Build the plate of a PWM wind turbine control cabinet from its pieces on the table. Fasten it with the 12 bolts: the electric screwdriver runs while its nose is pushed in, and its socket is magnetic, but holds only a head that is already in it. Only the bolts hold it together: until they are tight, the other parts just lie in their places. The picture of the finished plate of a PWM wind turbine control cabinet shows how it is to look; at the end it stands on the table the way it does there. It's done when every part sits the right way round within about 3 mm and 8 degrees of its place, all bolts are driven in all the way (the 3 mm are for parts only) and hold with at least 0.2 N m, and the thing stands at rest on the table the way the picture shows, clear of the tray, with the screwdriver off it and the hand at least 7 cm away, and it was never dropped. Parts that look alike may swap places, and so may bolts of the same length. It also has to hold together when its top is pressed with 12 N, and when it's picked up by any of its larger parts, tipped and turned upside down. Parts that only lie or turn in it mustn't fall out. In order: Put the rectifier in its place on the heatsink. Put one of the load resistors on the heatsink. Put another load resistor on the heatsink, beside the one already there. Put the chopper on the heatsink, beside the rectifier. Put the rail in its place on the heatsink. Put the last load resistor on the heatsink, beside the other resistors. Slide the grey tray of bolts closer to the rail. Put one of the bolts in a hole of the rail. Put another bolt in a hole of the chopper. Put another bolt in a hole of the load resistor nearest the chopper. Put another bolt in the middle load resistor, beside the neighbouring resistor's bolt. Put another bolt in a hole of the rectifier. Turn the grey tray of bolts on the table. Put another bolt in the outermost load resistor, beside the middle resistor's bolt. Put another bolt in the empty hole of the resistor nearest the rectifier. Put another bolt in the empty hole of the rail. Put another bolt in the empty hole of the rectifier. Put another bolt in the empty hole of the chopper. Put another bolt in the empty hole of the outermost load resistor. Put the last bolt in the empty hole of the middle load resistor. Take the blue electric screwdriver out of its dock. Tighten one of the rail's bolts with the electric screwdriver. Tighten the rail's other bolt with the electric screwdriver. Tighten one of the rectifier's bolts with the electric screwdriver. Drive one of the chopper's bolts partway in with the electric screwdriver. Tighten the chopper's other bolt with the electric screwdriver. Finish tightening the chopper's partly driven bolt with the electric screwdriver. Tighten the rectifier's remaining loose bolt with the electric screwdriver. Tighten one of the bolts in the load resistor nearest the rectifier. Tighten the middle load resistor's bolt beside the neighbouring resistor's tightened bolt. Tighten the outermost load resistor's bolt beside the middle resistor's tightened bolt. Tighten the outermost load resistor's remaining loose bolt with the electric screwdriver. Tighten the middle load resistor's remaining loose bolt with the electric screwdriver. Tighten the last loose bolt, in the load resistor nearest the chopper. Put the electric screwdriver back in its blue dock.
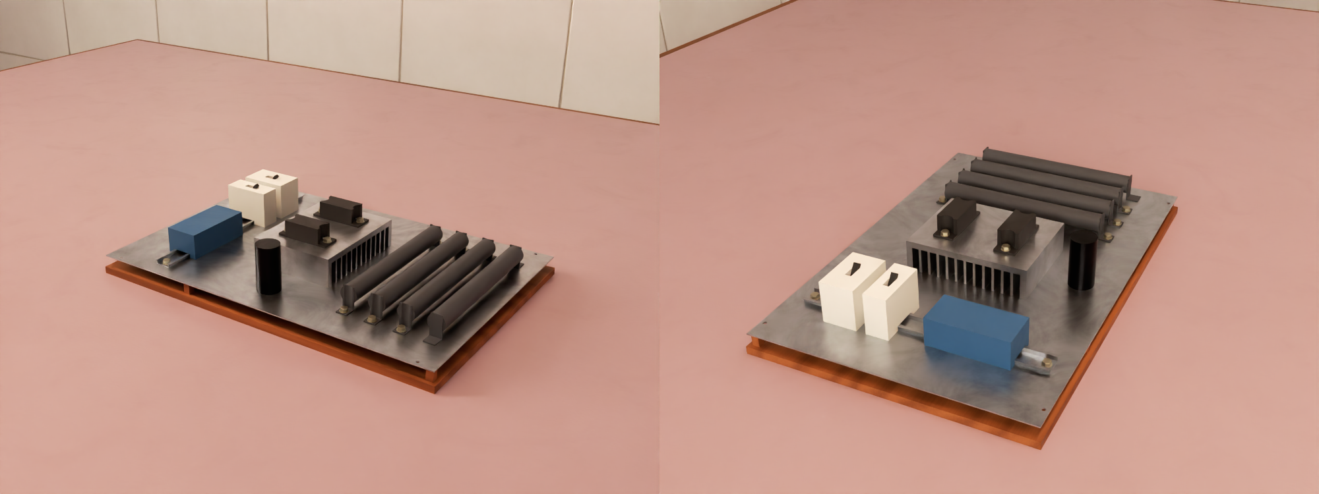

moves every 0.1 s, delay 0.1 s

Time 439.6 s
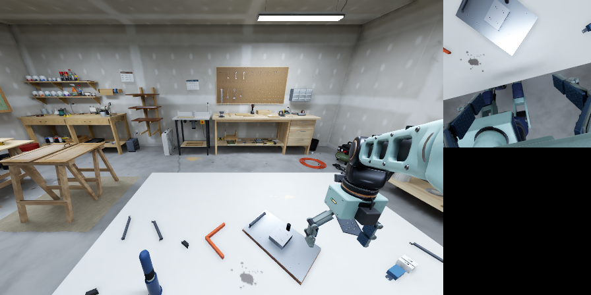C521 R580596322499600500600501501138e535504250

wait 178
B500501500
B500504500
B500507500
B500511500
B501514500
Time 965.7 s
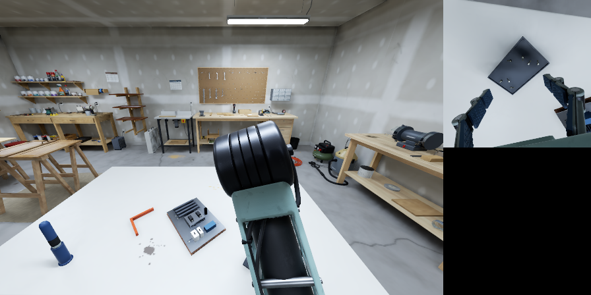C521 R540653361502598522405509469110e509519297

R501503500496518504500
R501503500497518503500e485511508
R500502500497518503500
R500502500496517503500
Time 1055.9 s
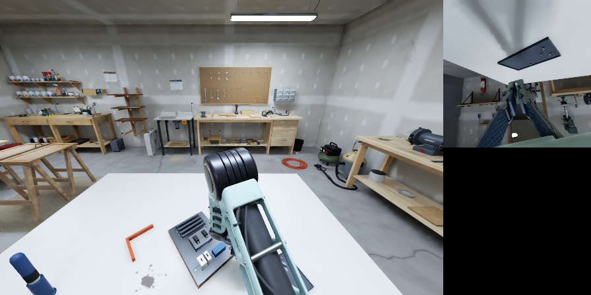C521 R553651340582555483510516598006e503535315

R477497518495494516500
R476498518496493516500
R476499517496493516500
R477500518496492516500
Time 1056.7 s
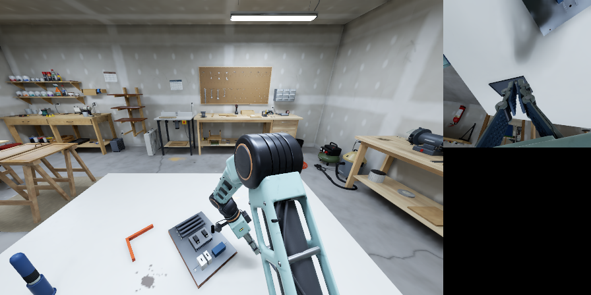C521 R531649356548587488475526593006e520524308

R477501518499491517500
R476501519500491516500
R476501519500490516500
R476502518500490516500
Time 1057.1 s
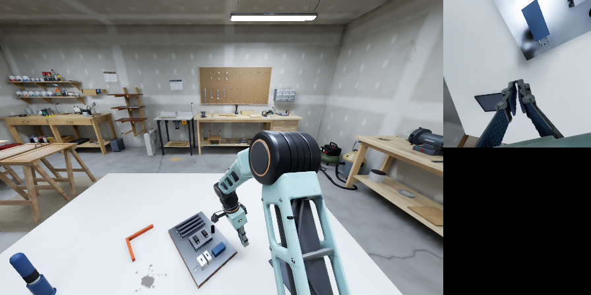C521 R521649364527596492456519588006e527523309

R477504518501491516500
R478509517501491515500
R480511516501491514500
R484513513502493511500
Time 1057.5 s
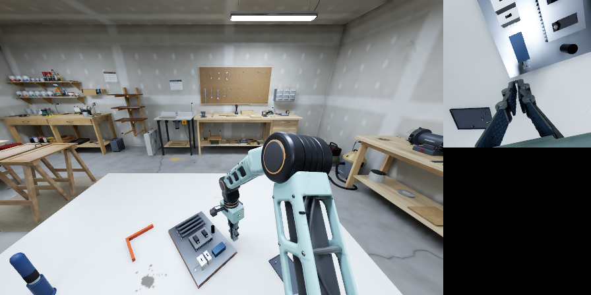C521 R512652371508600495442509581006e532525312

R489513509502496508500
R494510504501498504500
R498507502501499502500
R499503501
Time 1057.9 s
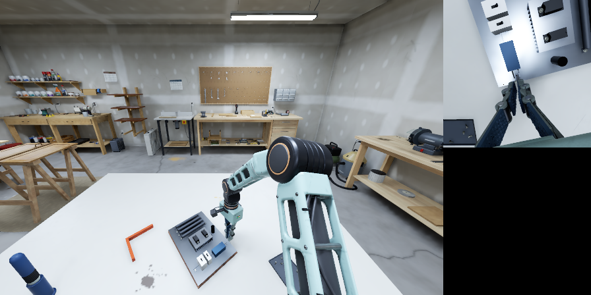C521 R508657375498600497437501578006e537529316

hold
hold
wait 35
R500501500
R500503499
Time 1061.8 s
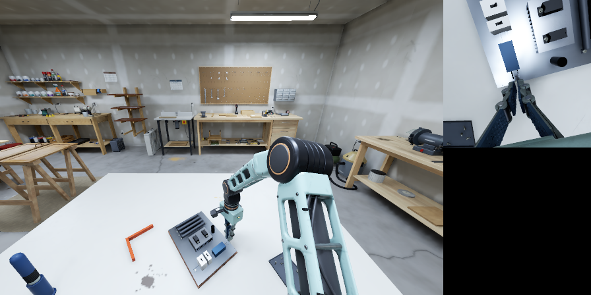C521 R507657375498600497437501578006e537529316

R499505499
R498508499500499500500
R498509499
R499508498
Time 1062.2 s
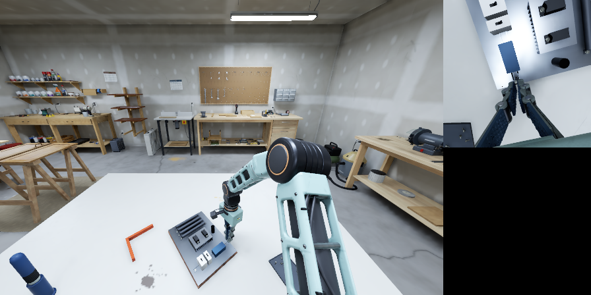C521 R507659374498600497437501577006e537530317

R500505499
R500504500
hold
hold
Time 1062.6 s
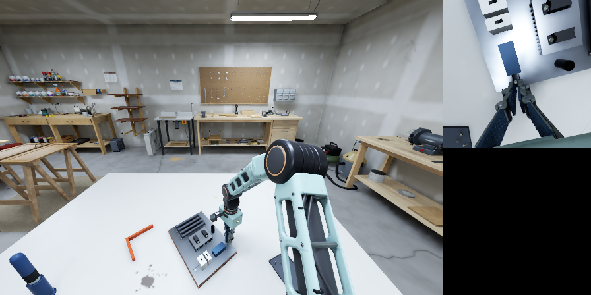C521 R507662374498600497436501577006e536531319

hold
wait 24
R499500500501500500500
R499501500
hold
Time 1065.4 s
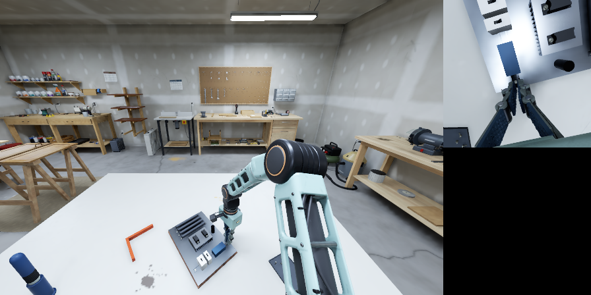C521 R507662374498600498436500577006e536531318

hold
R500501500
hold
R500501500
R500501499
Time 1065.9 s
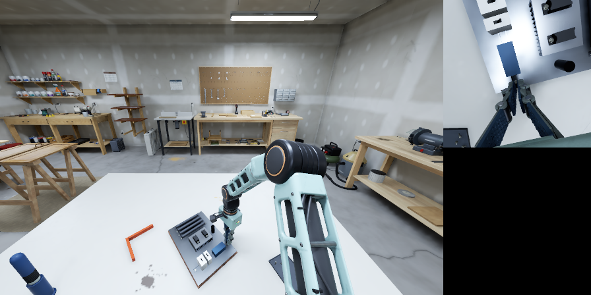C521 R507663374498600498436500577006e536531319

R500502499
hold
R500500500
hold
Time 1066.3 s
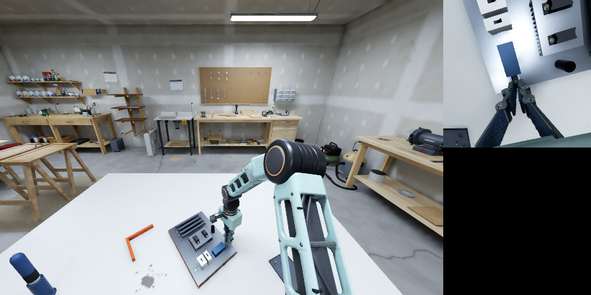C521 R507663374498600498436500577006e536531319

hold
hold
hold
hold
hold
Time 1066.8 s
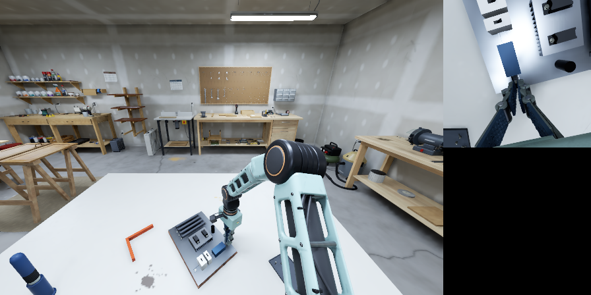C521 R507663374498600498436500577006e536531319

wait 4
R500499500
hold
hold
hold
R500501501
hold
R500502500
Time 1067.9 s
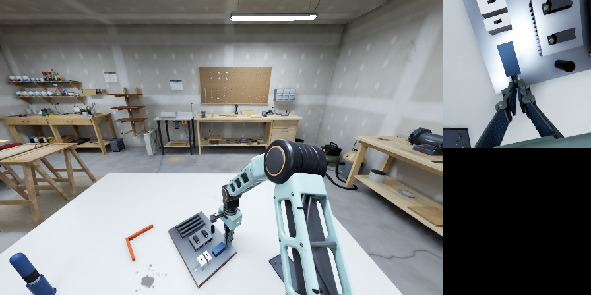C521 R507663374498600498436500577006e536531319

hold
R500501500
hold
hold
hold
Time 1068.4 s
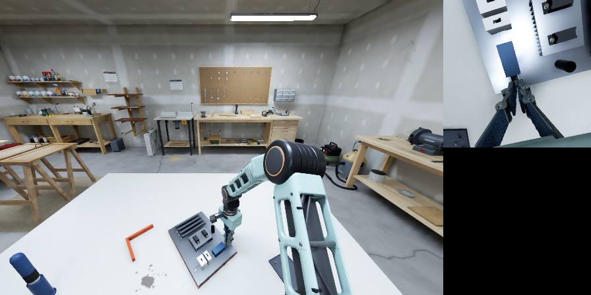C521 R507664374498600498436500577006e536532319

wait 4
R500501500
hold
R500501500
R500501500
hold
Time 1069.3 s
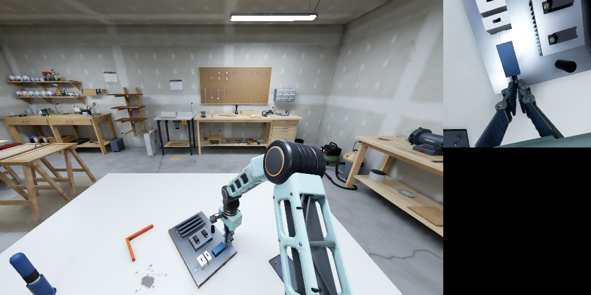C521 R507664374498600498436500577006e536532319

R500501500
R500501500
R500502500
hold
R500500500
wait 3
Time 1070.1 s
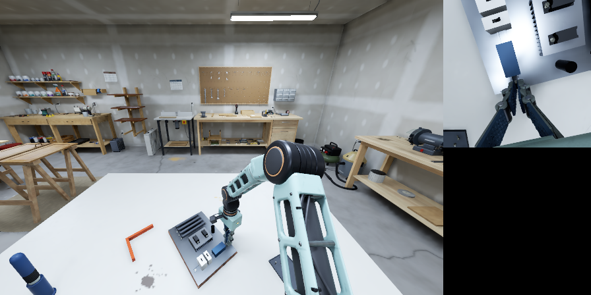C521 R507664374498600498436500577006e536532319

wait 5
R500501500
R500502500500500499500
hold
R500502500
hold
R500502499
hold
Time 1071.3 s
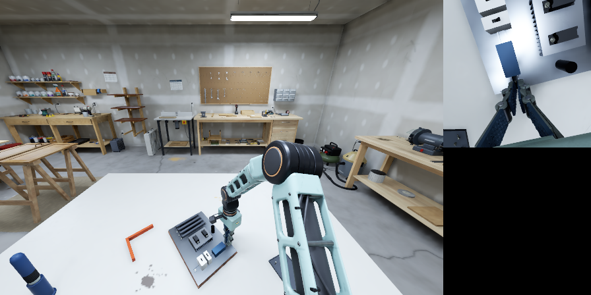C521 R506664374499600498436500577006e535532320

R501501499
R502501499500500500500
R502502500
R501502501
R500502501
R500501500
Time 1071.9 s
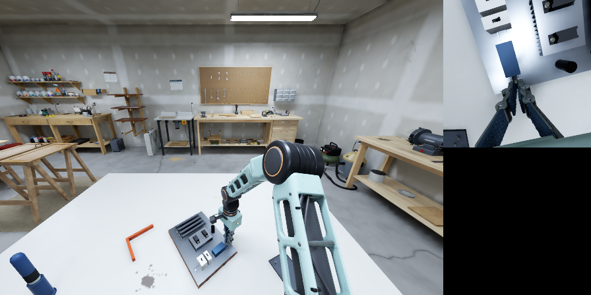C521 R507664374498600498436500577006e535532320

hold
hold
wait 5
Re508502502
hold
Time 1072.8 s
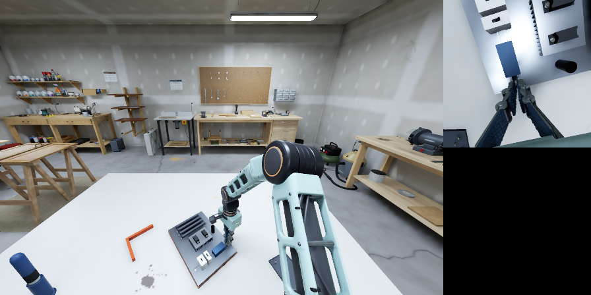C521 R507664374499600498436500577006e535532319

hold
R500502499500500500505
hold
hold
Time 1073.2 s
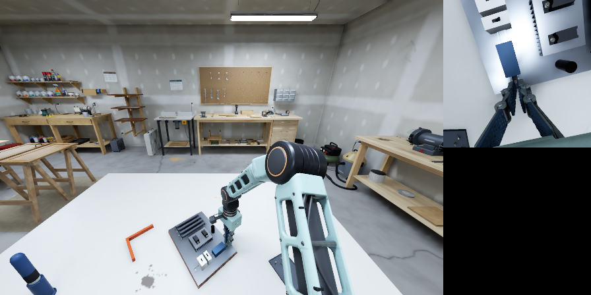C521 R506664374499600499436500577010e537532320

R500502500
hold
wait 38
R500500500
R500498500
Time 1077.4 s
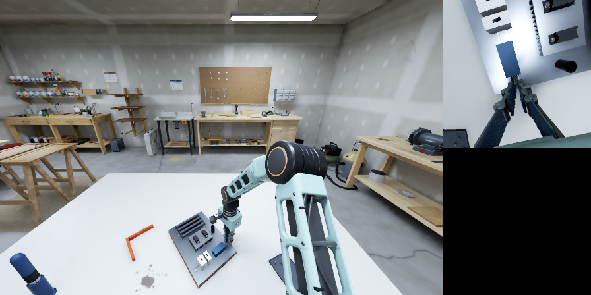C521 R507664374499600498436500577010e537532320

R501495501
R502491501
R503487501500501500500
R503485500500503500505
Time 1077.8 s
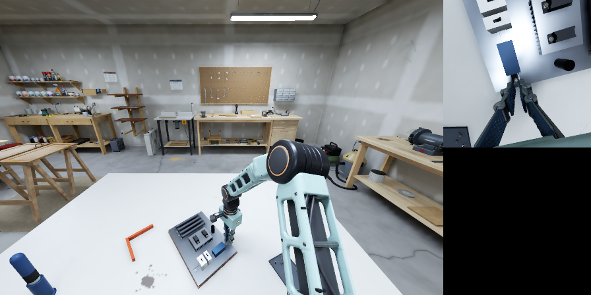C521 R507662374499600498436500577011e538531319

R506483499500507500500
R509482497500510500500
R511483496499514499500
R512486496499517499500
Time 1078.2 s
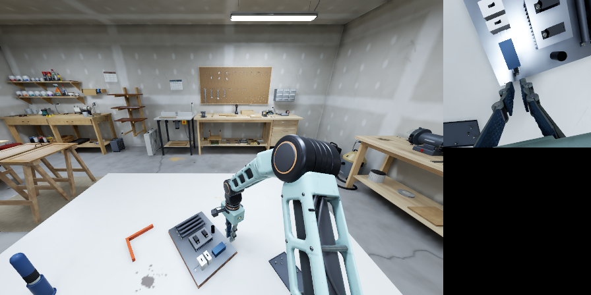C521 R510655374499600499444500583016e539527314

R512491496500517500500
R514495495500518500500
R514498494499518500500
R513499494499519499500
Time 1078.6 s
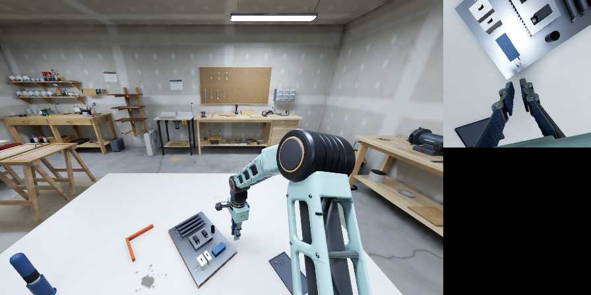C521 R516650371499600499471501596016e539523309

R514500494499519499500
R513500494499518500500
R513500495500518500500
R513500495500518499500
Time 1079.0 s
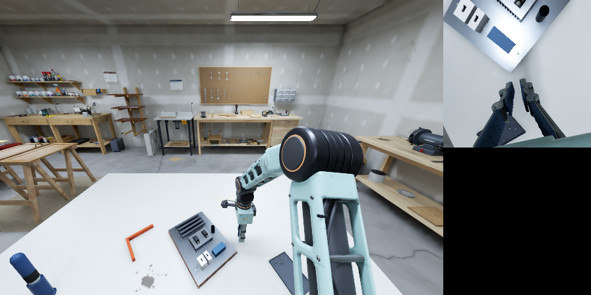C521 R522650369498600498497502600016e539521307

R513500494499518499500
R513500495499518500500
R513500495500518500500
R514500494500519499500
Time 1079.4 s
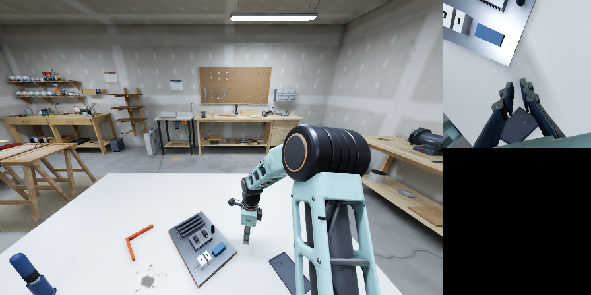C521 R527650366498600498524502597016e539520305

R513500494500518499500
R513500494499518500500
R514500494499519500500
R514500494500518499500
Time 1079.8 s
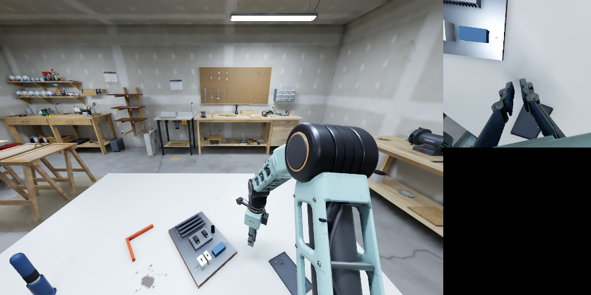C521 R534650363498600498554503584016e539518302

R513500494500518499500
R513500495500519500500
R514501495499519500500
R514500495499518499500
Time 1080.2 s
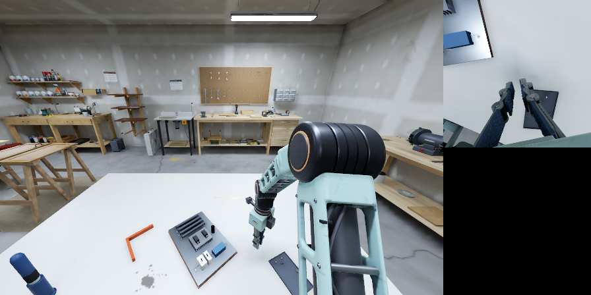C521 R540650361498600499573502568016e539517301

R513500495500518499500
R512500495500518500500
R514500494500519500500
R515500494500519500500
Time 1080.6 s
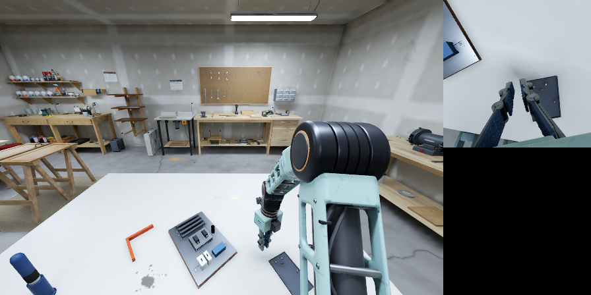C521 R545650359498600498589502545016e540517300

R514500494500518500500
R513500494499518499500
R512500494499518499500
R513500494500518499500
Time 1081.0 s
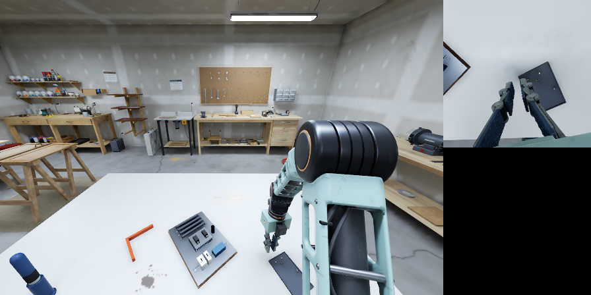C521 R552650356498600499599502514016e540516299

R514500494500518500500
R513500494500519500500
R514500494500519500500
R513500494500518500500
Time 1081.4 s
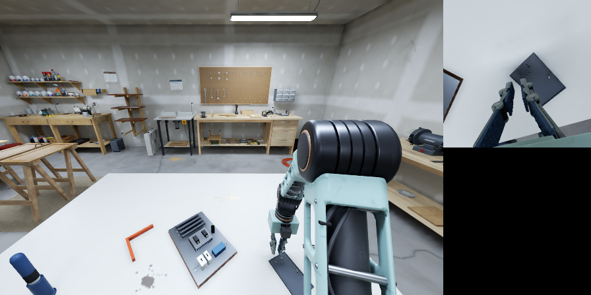C521 R558650353498600499599502485016e541516298

R514500495500518499500
R514500495500518499500
R513500494500518500500
R514500494500519500500
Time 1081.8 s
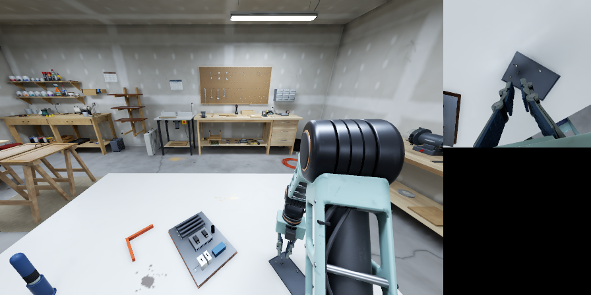C521 R563650351498600500592501462016e541516298

R513501495499518500500
R513502494499518500500
R513504494500518499500
R514506494500518499500
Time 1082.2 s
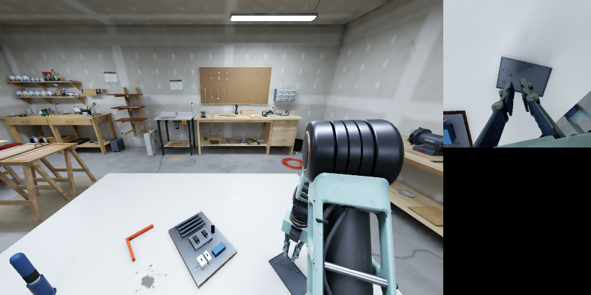C521 R569650348498600500578501437016e542516298

R513512495500518500500
R513517495500517500500
R511519495500515500500
R508518497500511499500
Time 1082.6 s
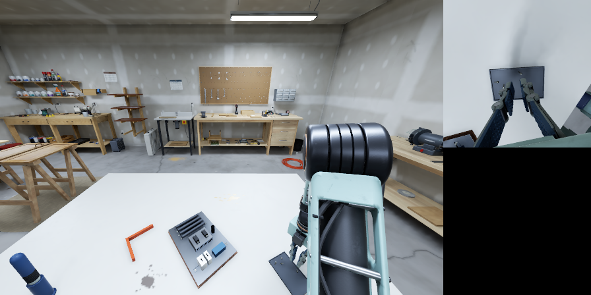C521 R575656346498600500557501418016e544518302

R505515498500507499500
R503510499500504500500
hold
R500501500
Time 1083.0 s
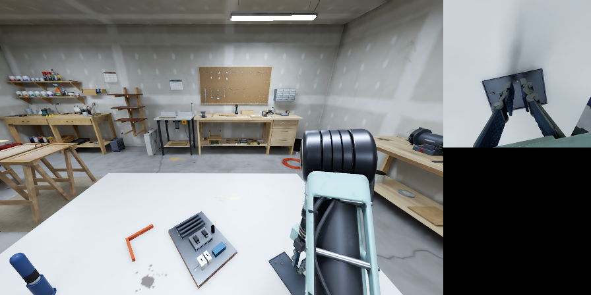C521 R577662345499600500547501411016e546522306

hold
hold
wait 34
R500501500
R500503500
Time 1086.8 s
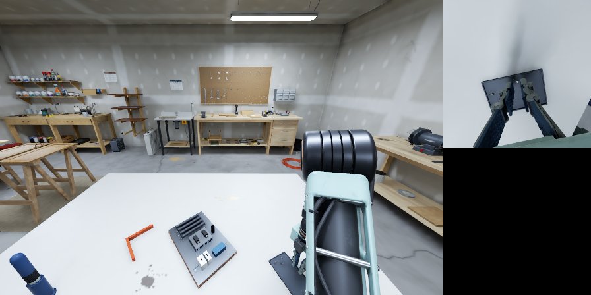C521 R577662345499600500547501412016e546522306

R500505500
R499508500
R499510500
R500509500
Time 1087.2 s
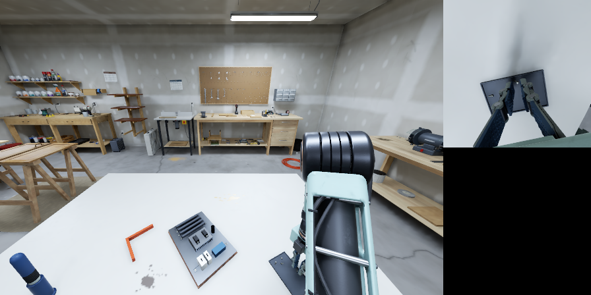C521 R577665345499600500547501412016e546523308

R500507500501500500500
R500505500
R500503500
hold
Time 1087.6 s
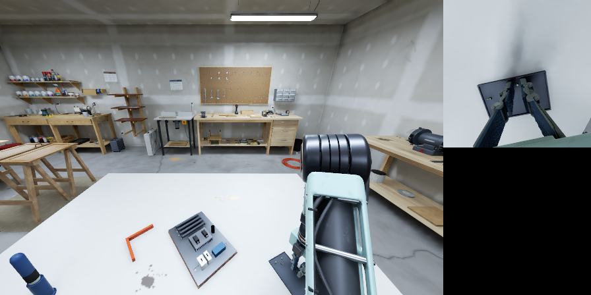C521 R577668345499600501547501412016e548525310

hold
R500500500500500500492
R500500500500500500484
hold
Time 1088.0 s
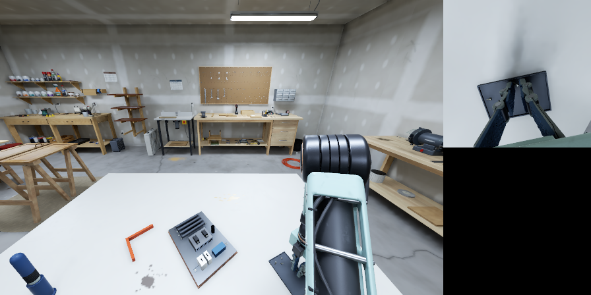C521 R577668345499600501547501412008e548525310

hold
hold
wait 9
R500499500
R500498500
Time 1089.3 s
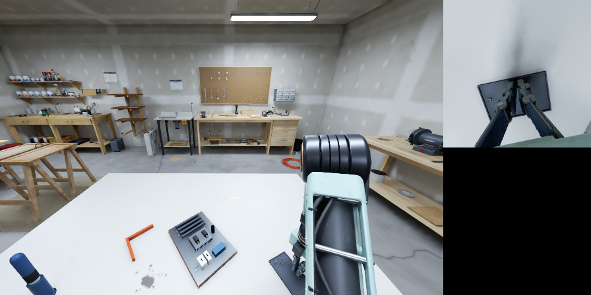C521 R577668345499600501547501412006e548525310

R500496500
R500495500
R500495500500498500500
R500495500500496500500
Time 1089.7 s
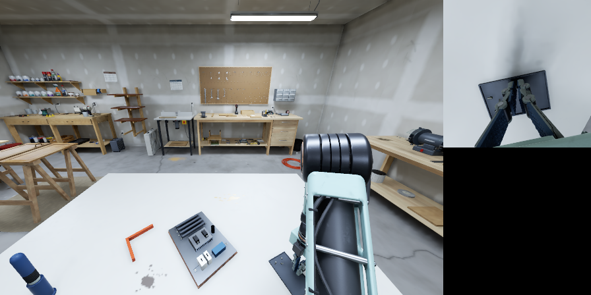C521 R577667345499600501547501412006e547524309

R499496500500493500500
R498497499500490500500
R498498499500486500500
R498499499500484500500
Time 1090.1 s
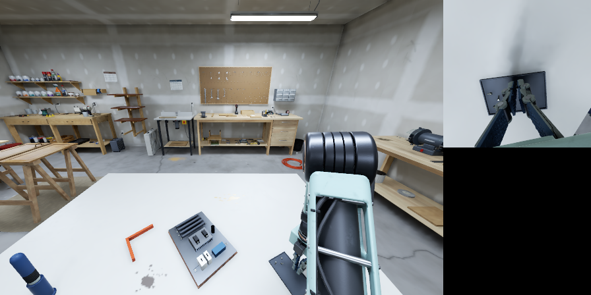C521 R577665345499600501556501417006e547523307

R498500499500483500500
R498500499500482500500
R497500499500482500500
R497500499500482500500
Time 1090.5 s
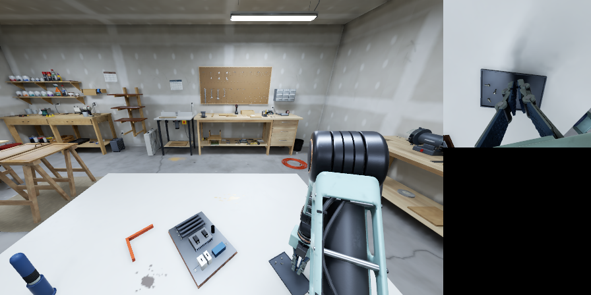C521 R576665345499600501576501435006e549522306

R498500499500481500500
R498500499500481500500
R498500499500482500500
R497499499500482501500
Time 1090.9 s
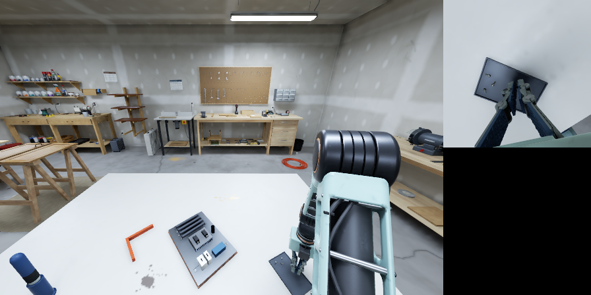C521 R575665344499600500591501459006e551521304

R497499499500482500500
R497500499500482500500
R497500499500482500500
R498500498500482500500
